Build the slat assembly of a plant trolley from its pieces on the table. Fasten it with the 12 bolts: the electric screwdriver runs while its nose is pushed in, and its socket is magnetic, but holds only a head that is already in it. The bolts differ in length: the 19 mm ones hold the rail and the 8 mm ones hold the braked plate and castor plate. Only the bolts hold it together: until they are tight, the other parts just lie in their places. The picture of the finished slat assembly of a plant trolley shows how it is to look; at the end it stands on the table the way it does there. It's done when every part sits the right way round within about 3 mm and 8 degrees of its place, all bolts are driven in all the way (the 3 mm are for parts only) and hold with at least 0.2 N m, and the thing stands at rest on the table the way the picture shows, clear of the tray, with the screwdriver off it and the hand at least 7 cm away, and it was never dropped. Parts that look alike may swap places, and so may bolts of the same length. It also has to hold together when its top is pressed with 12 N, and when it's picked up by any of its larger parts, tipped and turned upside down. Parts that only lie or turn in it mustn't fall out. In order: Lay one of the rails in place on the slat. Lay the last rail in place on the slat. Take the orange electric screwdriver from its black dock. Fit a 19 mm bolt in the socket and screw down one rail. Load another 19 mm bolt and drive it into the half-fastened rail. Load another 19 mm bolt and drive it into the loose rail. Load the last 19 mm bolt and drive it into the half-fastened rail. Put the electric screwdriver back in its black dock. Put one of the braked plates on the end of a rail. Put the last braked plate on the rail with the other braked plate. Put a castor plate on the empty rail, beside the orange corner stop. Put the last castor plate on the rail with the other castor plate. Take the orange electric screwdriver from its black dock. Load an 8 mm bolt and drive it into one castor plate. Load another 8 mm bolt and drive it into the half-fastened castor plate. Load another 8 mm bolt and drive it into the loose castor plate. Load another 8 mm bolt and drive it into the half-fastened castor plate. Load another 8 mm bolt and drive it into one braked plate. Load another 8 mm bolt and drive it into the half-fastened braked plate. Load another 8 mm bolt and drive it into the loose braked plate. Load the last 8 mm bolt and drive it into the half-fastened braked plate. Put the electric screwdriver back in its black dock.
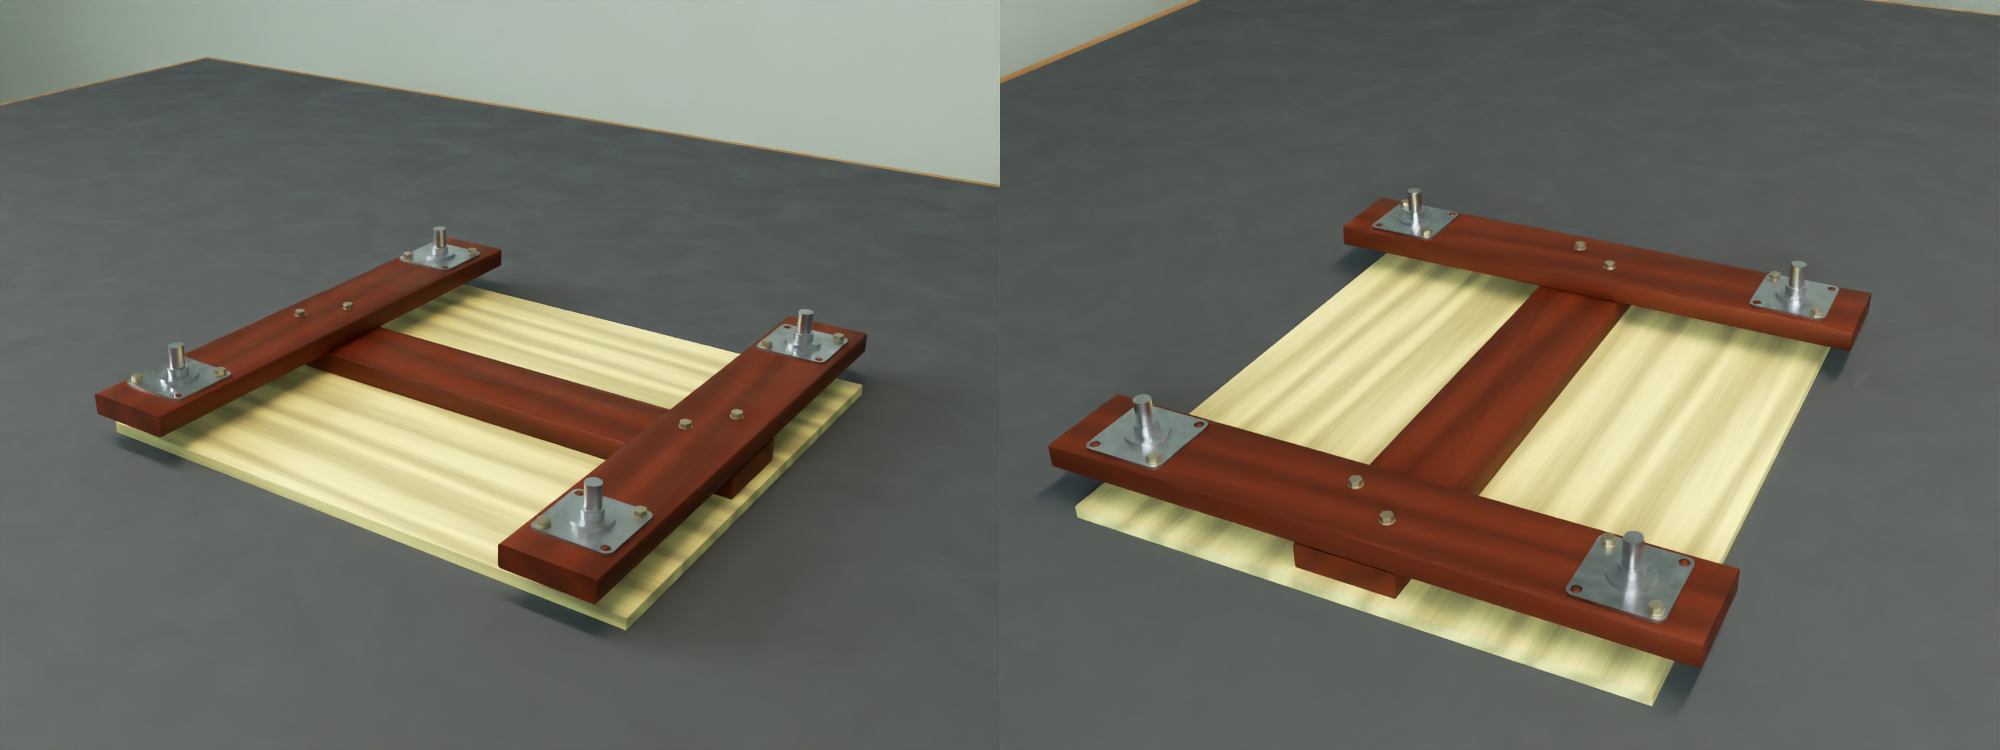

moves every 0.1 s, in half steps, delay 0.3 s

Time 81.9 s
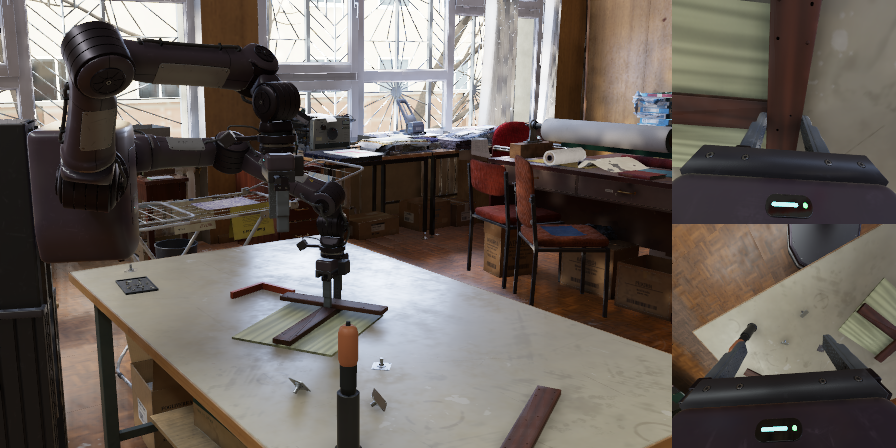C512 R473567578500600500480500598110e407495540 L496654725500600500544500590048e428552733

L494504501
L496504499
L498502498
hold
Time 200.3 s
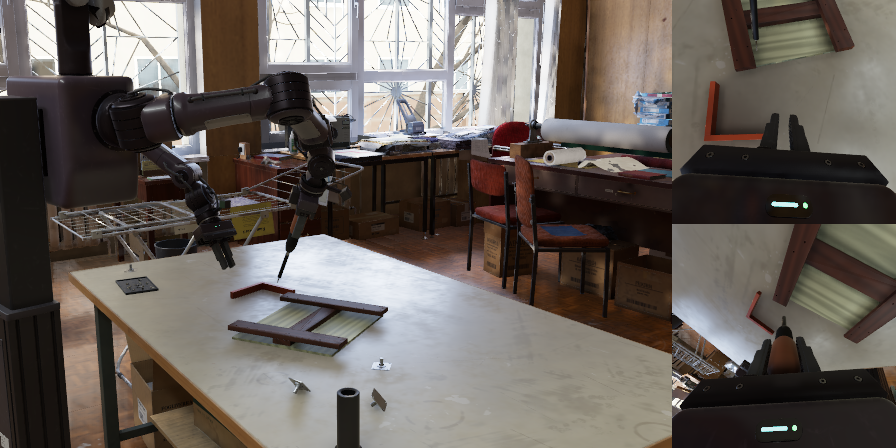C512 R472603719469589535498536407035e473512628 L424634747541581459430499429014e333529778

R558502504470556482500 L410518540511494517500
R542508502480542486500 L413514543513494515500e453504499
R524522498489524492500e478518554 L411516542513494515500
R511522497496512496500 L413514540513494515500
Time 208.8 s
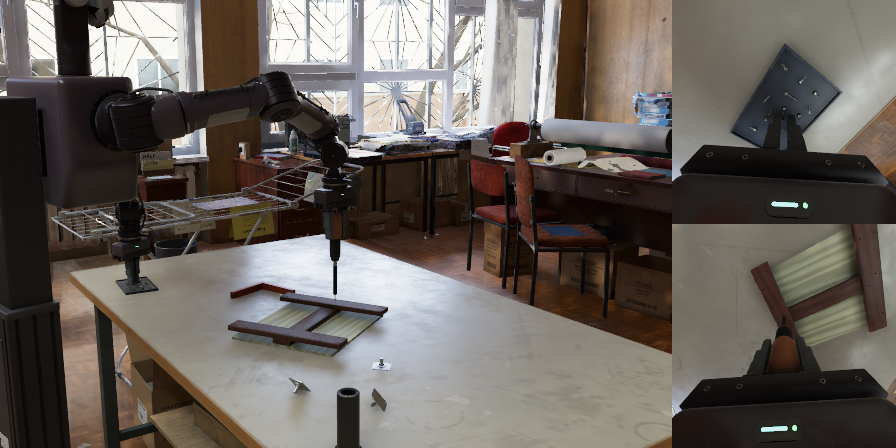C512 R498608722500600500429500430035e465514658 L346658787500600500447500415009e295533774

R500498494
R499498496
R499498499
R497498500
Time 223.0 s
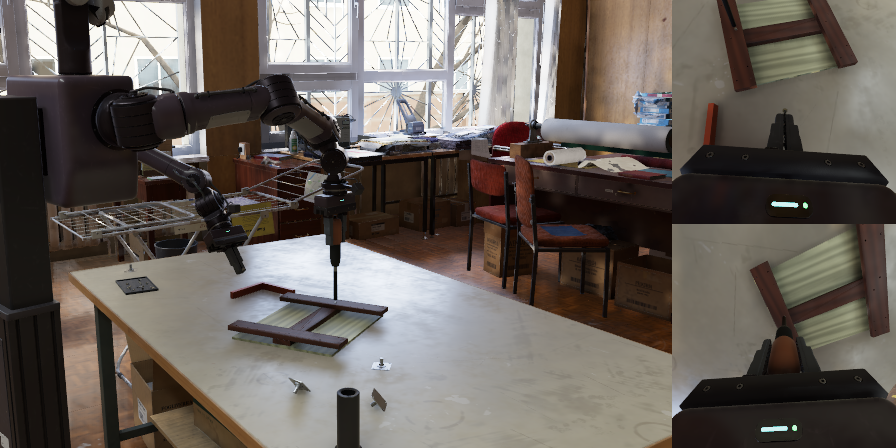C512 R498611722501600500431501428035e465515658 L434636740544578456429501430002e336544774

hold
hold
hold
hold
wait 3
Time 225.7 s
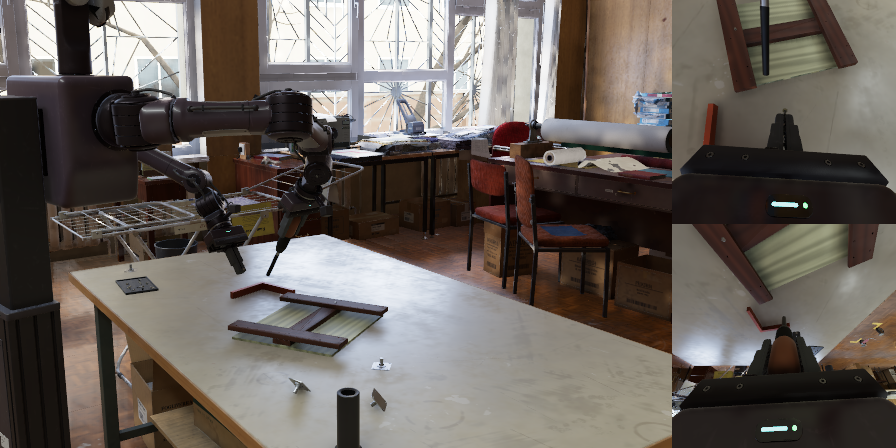C512 R465604717460581542428501430035e474523617 L434636740544578456429501430002e336544774

R493498499501500501500
hold
R496496499
hold
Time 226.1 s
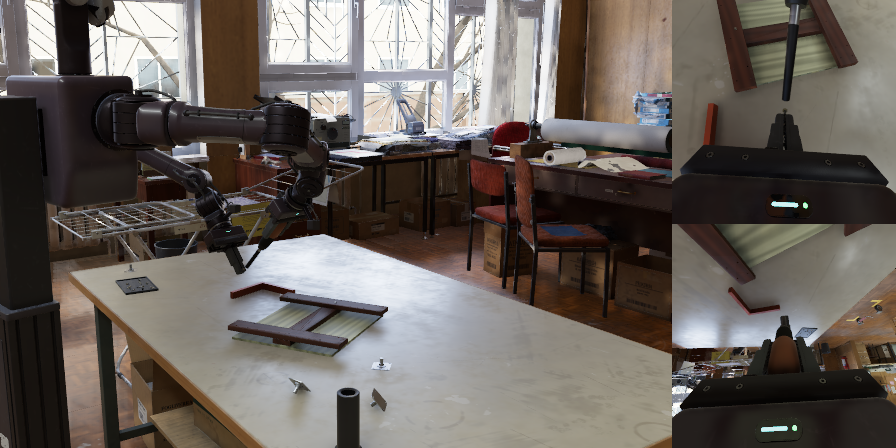C512 R457604716451572550428500430035e473527610 L434636740544578456429500430002e337544774

hold
hold
hold
hold
hold
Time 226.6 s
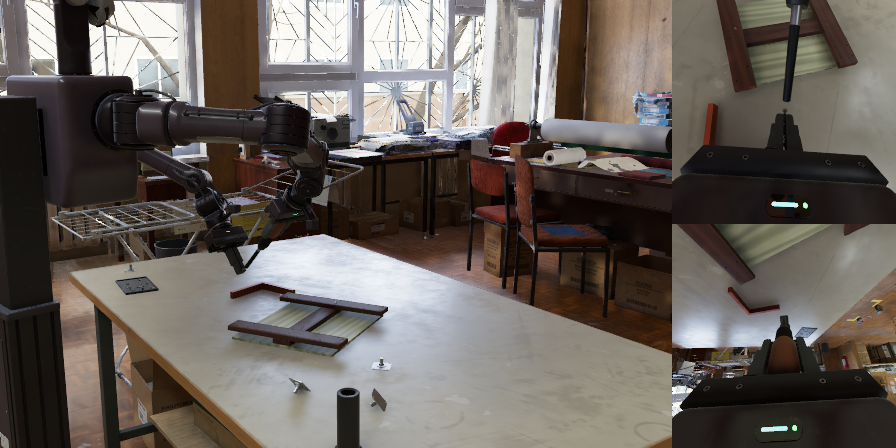C512 R456604716451572550428500431035e473527610 L434636740544578456429500430002e337544774

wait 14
L501496496
L506492491
L507490490
L503490491
hold
L499498499
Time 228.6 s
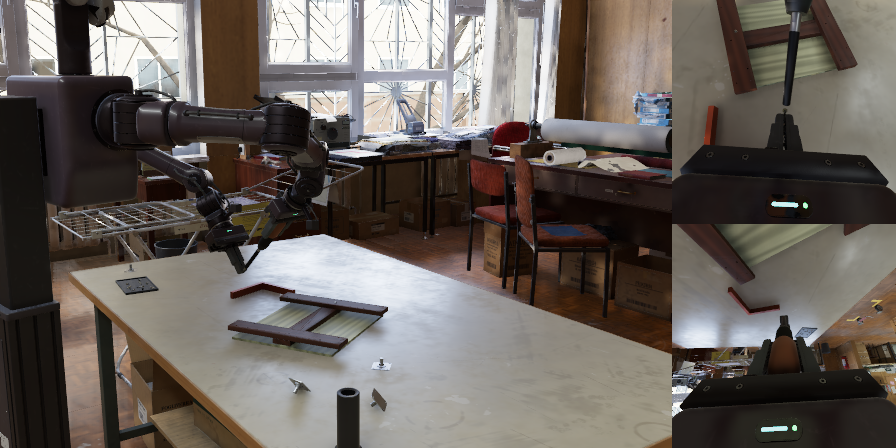C512 R456604716451572550428500431035e473527610 L435635739544578456429500430002e337544774

hold
L500498500
hold
L497494500
hold
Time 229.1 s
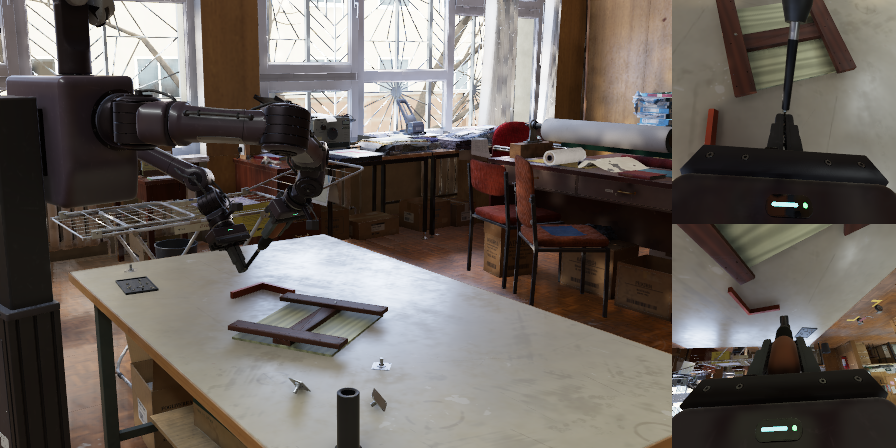C512 R456604716451572550428500431035e473527610 L435634738544578456429500430002e338544774

L494494497
L496496496
L499498496
R497498500506494494500 L501500496
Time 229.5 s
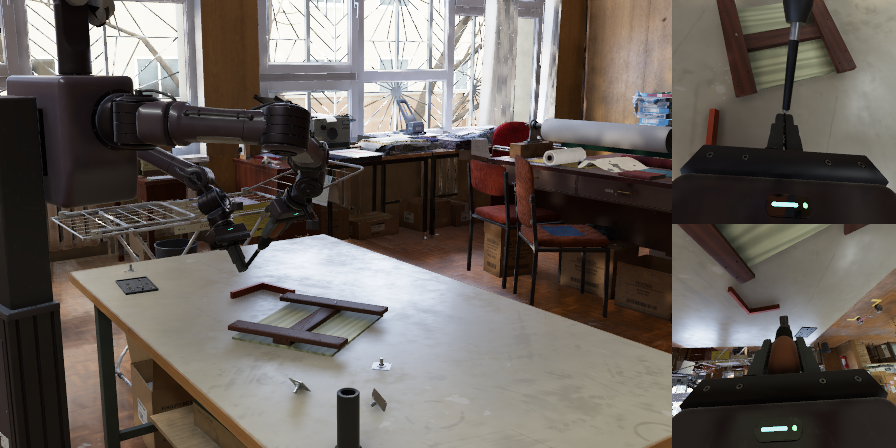C512 R456603716451571550428500430035e473527610 L435634738544578456429500430002e338543774

R496498501514482489500 L503500497
R496498501518476484500 L503498497
R496498501520474480500 L501496499
R494498500521472481500e502490510 L500494500
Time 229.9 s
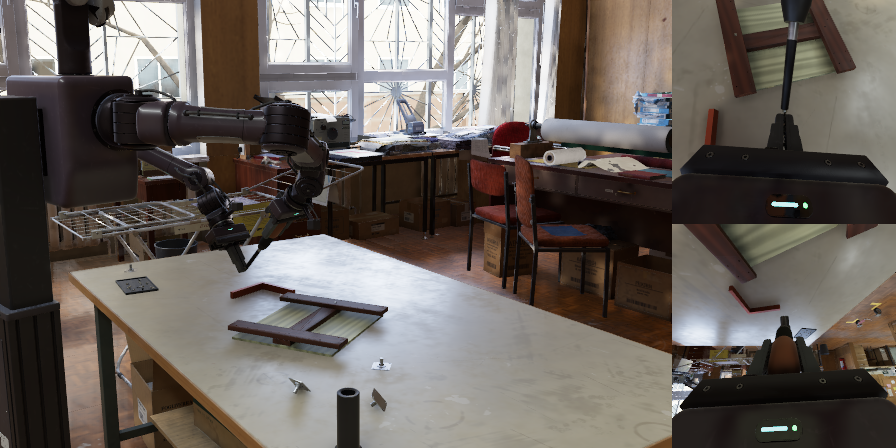C512 R457604716452572550431504428035e473527610 L436634738544579456429500430002e338543774

R494498500521472481500 L497492497e506500497
R494500500520472480500
R494500500518472481500 L499496496
R496498501520474480500 L501492496
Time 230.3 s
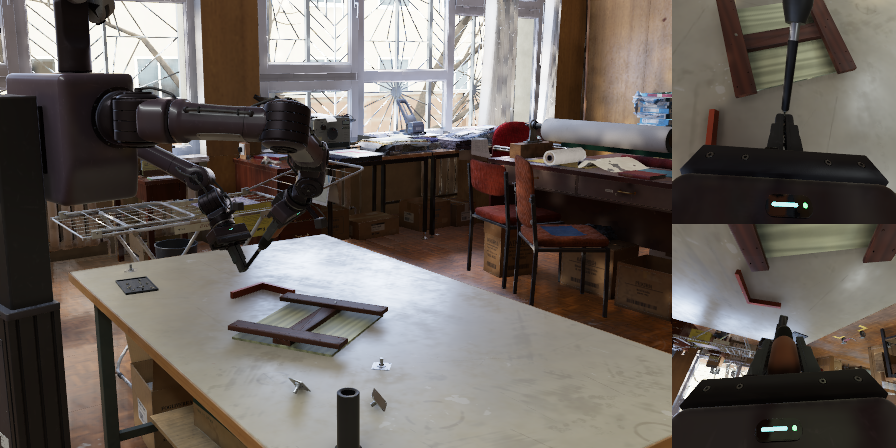C512 R457603716452571551449524418035e473526610 L436634738543579456429500430002e339543774

R494500500520474480500 L500494497499502499500
R494500500520472480500
R496500501520472480500e502490513
R496500501518472481500
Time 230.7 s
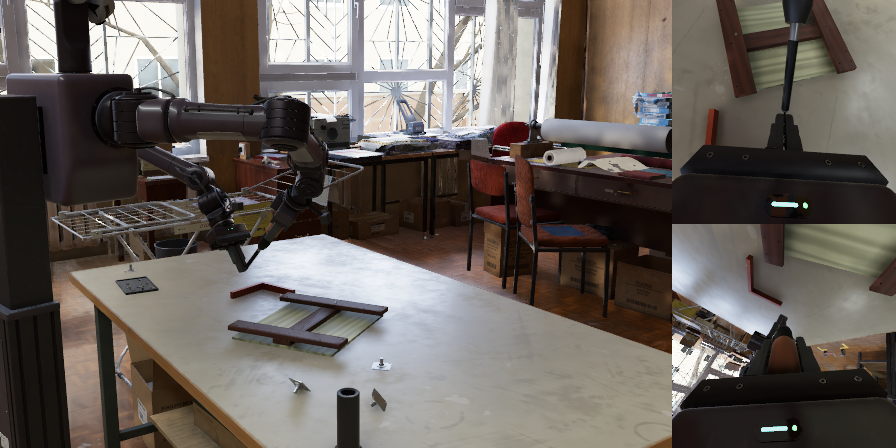C512 R457604716452571551472543414035e473525610 L436634738543579456429500430002e338543774

R496500501518474481500
R494498500520474480500
R494498500520472480500
R497498500520472480500
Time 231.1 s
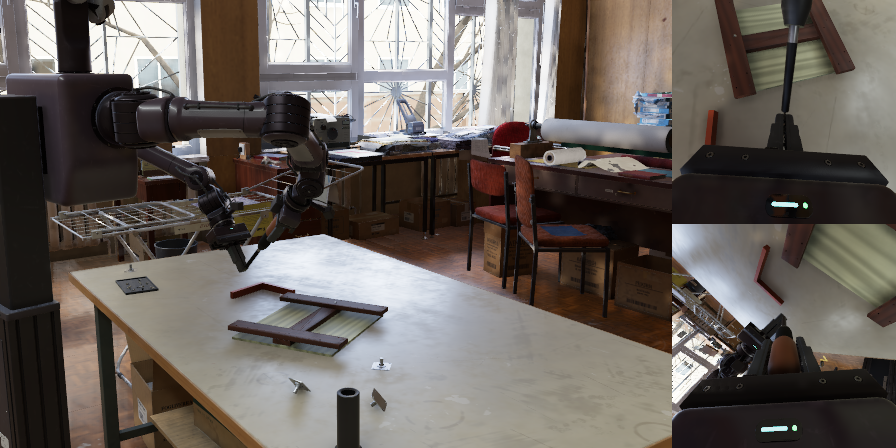C512 R457604716451571551497557418035e473523611 L436634738543578456428500430002e338543774

R496500501520472480500
R496498501520474480500
R496498499518474481500
hold
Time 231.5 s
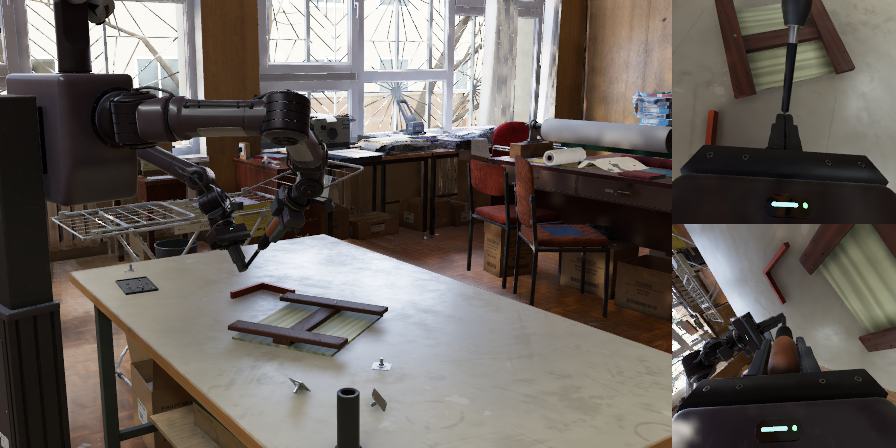C512 R457604716451571551523567429035e473522611 L436634738543578456428500430001e338543774

R496498499496506504500
R497498500492512509500
R497500500499502501500 L497498500
R497500500503496497500
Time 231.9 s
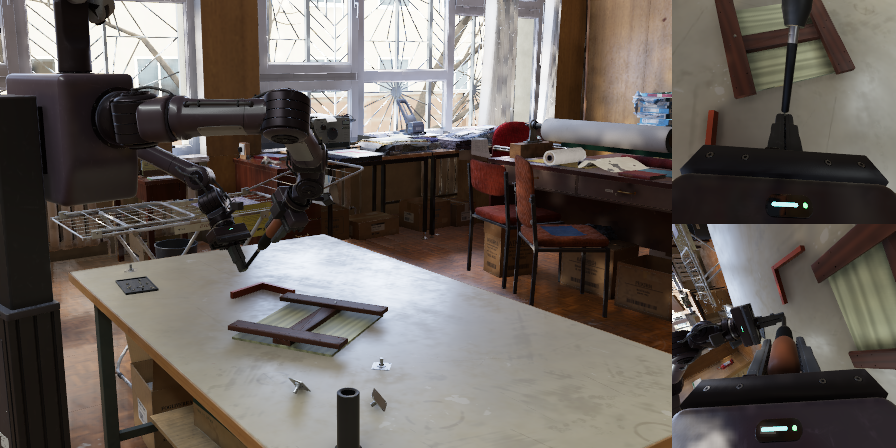C512 R457604716451571552538570440035e473521611 L436634738543578456428500430001e338543774

hold
hold
hold
hold
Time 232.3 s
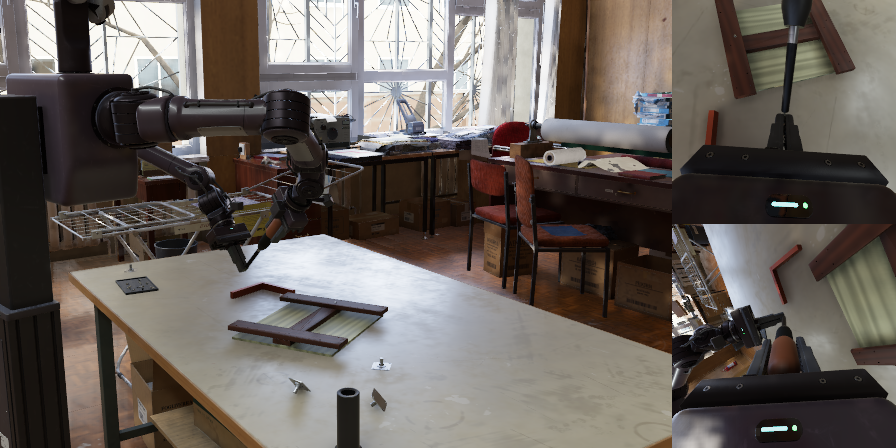C512 R457604716451571552536570438035e473521611 L436634738543578456428500430002e338543774

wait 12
L499498499500500500514
hold
hold
hold
hold
hold
hold
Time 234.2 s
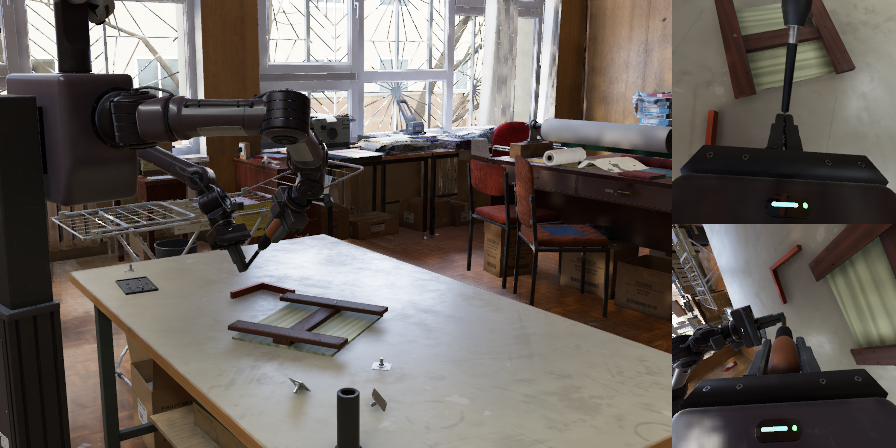C512 R457604716451571552536570438035e473521611 L436634738543579456428500430002e339543774

hold
hold
hold
hold
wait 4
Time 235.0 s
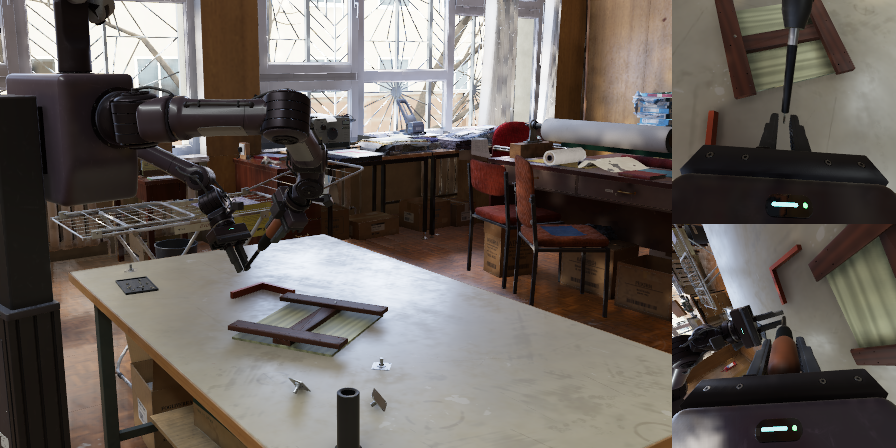C512 R457604716452571551536570438035e473521611 L436634738543578455428500430016e338543774

hold
hold
hold
hold
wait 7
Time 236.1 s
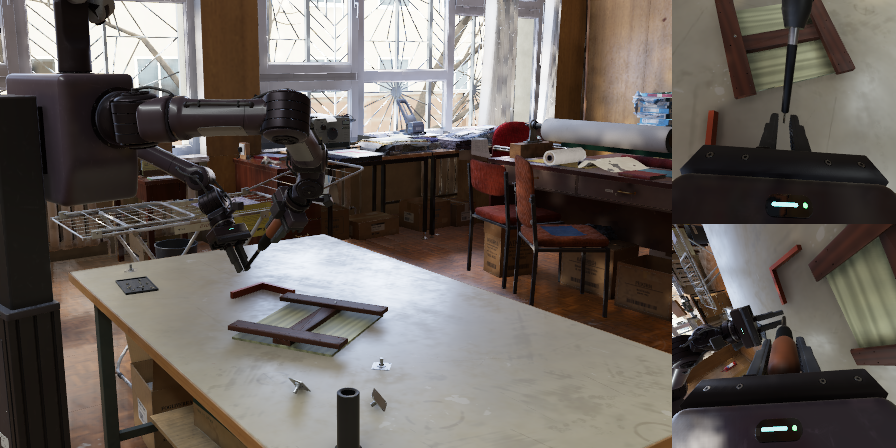C512 R457604716452571551536570438035e473521611 L436634738543578455428500430016e338543774

hold
hold
hold
hold
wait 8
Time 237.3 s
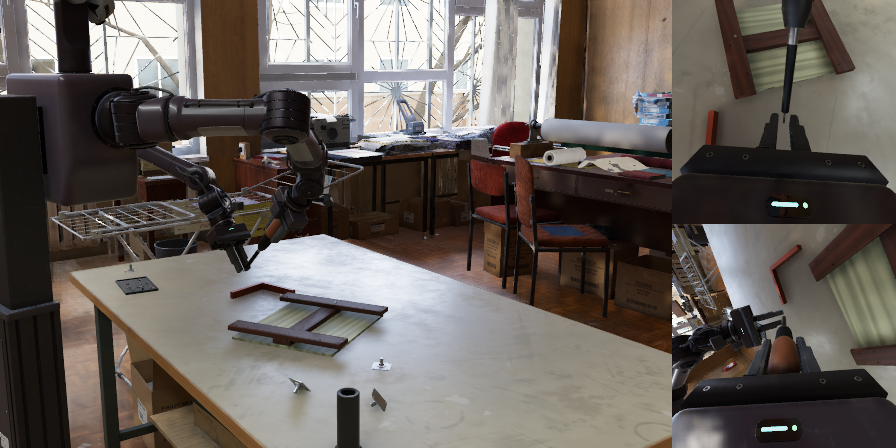C512 R457604716452571551536570438035e473521611 L436634738543578455428500430016e338543774

hold
hold
hold
hold
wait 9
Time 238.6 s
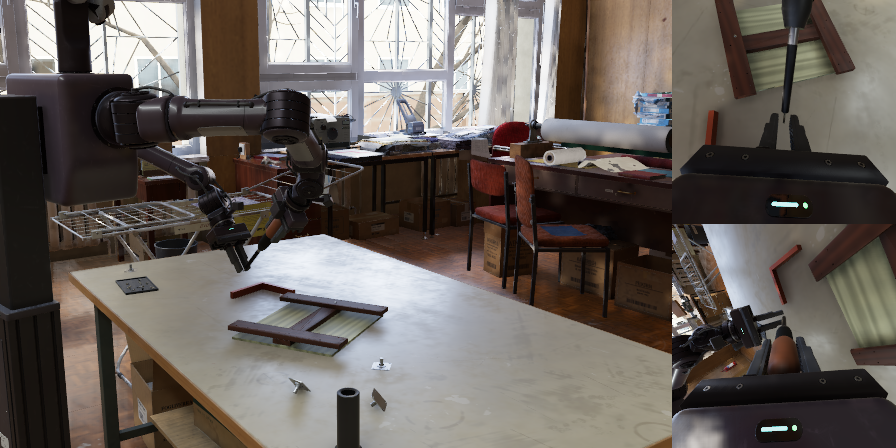C512 R457604716452571551536570438035e473521611 L436634738543578455428500430016e338543774

hold
R503496500496504501500 L494498503
R511496503487512502500 L492496506
R526494511475524503500 L482498513500498500500
R541490518462538502500e503474554 L469500523500496503493
R553488524452550500500 L449504534499490510500
R558490524448558499500 L434508542499482516500
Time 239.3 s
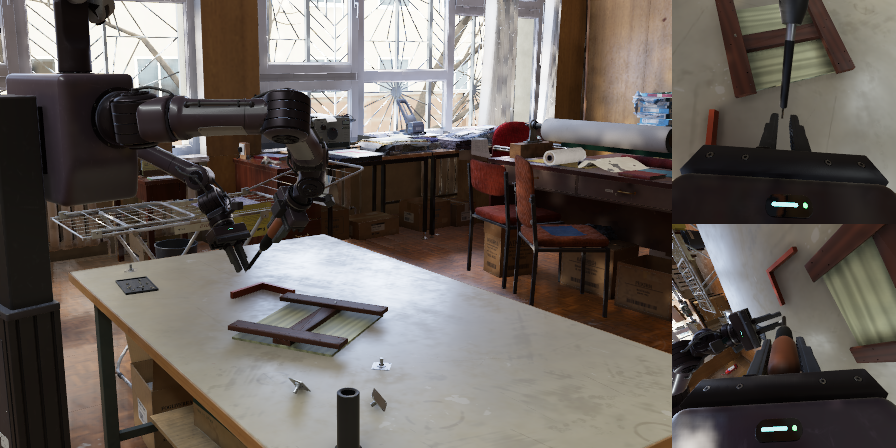C512 R458604716453573550532567433035e473521612 L435634738543578456428500430016e338543774

R560492522449564498500 L421516543500474523500
R564492521452568492500 L414518542500468528500
R565492519455568489500 L410520540500464531500
R568490519459570485500 L406522542502462530500
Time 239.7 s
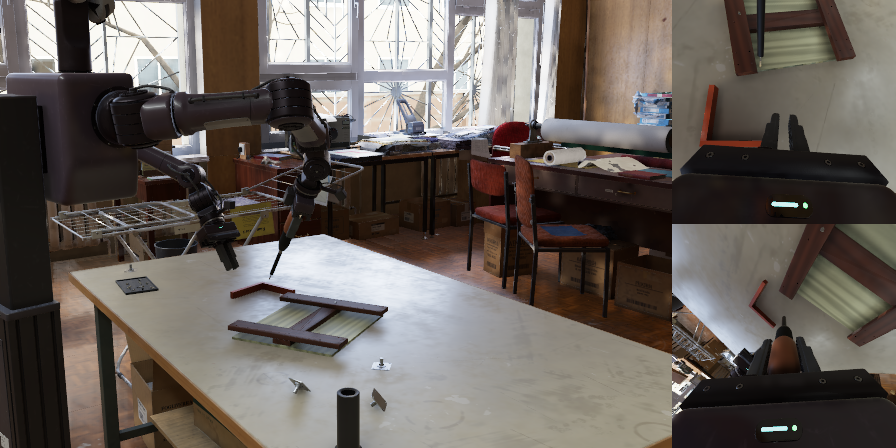C512 R470603721468588536502538408035e474515626 L425635746541581459434495425007e330541776

R562494519466564483500e457494609 L406522542503462528500
R550500515473554485500 L406522539503462528500e460492500
R534508508482538487500 L408518539504462527500
R518520501491522492500 L410516540506460525500
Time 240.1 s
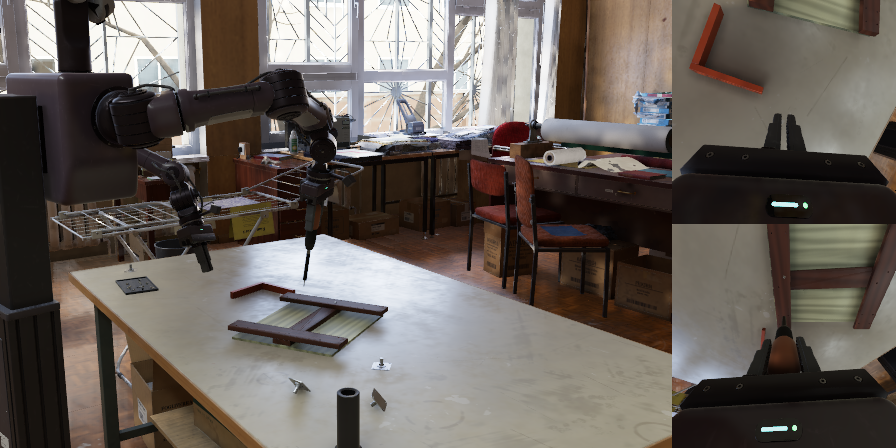C512 R485601726489598514454507412035e469512648 L406640755532590469460483410007e318539777

R508524494496510496500 L407520538509460525500
R501516493 L407518538510460524500
R497508494 L408518539510458521500
L408518539511458520500
